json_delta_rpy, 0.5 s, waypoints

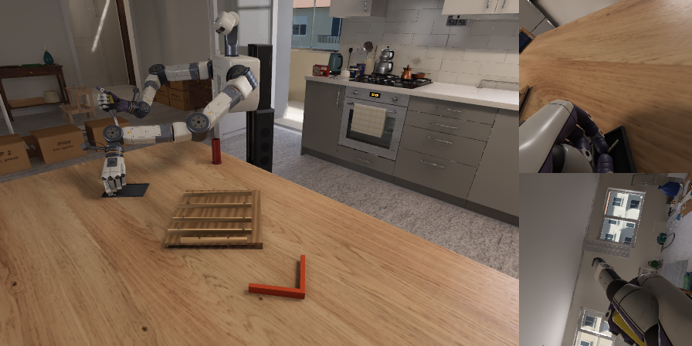R 682 -18 279, 37 77 52, 92 -40 -6, 0, tips 67 94 80, 21 42 82, 5 40 80, -11 39 78, -29 45 76. L 698 454 -1, 2 7 -100, -20 -98 -7, 0, tips 17 -39 105, 19 -56 107, 7 -44 64, -10 -41 58, -21 -41 52. Base. Camera 622 1575 564, -38 -82 -43, -91 42 1

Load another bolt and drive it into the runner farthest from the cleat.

{"right": {"position": {"x": 0.2, "y": 0.5, "z": 0.6}, "rotation": {"roll": -0.2, "pitch": 0.1, "yaw": 0.0}, "thumb": {"thumb_x": -1.7, "thumb_y": 0.7, "thumb_z": 1.1}, "index": {"index_x": 0.1, "index_y": -1.0, "index_z": -4.1}, "middle": {"middle_x": 0.1, "middle_y": 0.3, "middle_z": -5.7}, "ring": {"ring_x": -0.6, "ring_y": 0.1, "ring_z": -5.9}, "little": {"little_x": -0.1, "little_y": 0.0, "little_z": -1.6}}, "left": {"position": {"x": -0.9, "y": -0.1, "z": -2.4}, "rotation": {"roll": -0.2, "pitch": 0.2, "yaw": 0.1}, "thumb": {"thumb_x": 0.4, "thumb_y": -4.4, "thumb_z": -2.1}, "index": {"index_x": 1.0, "index_y": 6.0, "index_z": -2.9}, "middle": {"middle_x": 0.0, "middle_y": -0.5, "middle_z": -1.1}, "ring": {"ring_x": -0.4, "ring_y": -1.3, "ring_z": -1.5}, "little": {"little_x": 0.0, "little_y": -1.1, "little_z": -1.2}}}
